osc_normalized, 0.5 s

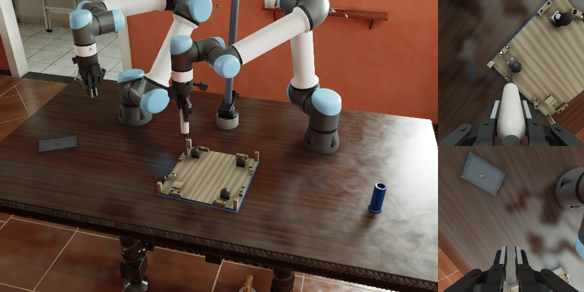R 338 -450 276, 0 0 -100, -87 50 0, 11. L 317 -94 211, 1 0 -100, 75 66 1, 29. Camera 1724 401 1075, -80 -20 -56, -25 97 1

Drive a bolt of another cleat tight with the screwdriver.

[0.000, 0.000, 0.000, 0.000, 0.000, 0.000, 0.74, -0.007, 0.003, -0.057, 0.000, 0.000, 0.000, 0.54]
